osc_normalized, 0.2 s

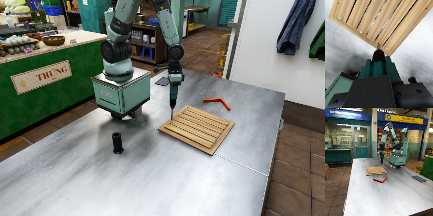R 303 33 191, 0 1 -100, 66 -75 0, 32. Camera 711 -725 649, -45 72 -53, 84 54 2

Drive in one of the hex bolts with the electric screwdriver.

[-0.004, 0.001, -0.018, 0.000, 0.000, 0.000, 0.53]
